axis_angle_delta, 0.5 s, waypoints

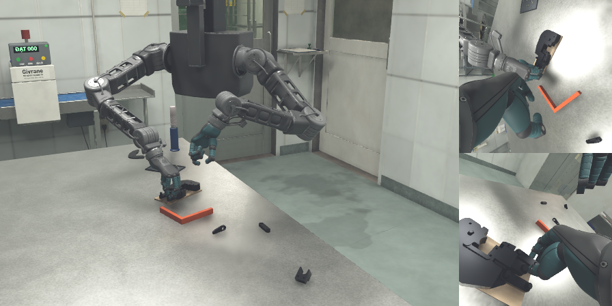R 466 93 37, 5 0 -100, 20 98 1, 11, tips 15 34 124, 24 60 125, 6 59 125, -10 43 56. L 494 247 177, 61 17 -78, 19 92 35, 16, tips 18 -25 107, 17 -69 107, 7 -43 74, -10 -40 66. Base. Camera 1796 1047 700, -84 -45 -30, -47 88 -1

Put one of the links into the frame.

right position: -0.1 0.0 -0.3; rotation: -0.37 0.67 0.64 0.1; gripper: 0.0; thumb: 0.3 1.5 -0.5; index: -0.1 -0.7 -0.2; middle: 0.0 -0.8 -0.3; ring: 0.0 0.0 0.0
left position: -0.1 0.0 0.0; gripper: 1.7; thumb: 0.0 0.0 0.0; index: 0.0 0.0 0.0; middle: 0.0 0.0 0.0; ring: 0.0 0.0 0.0
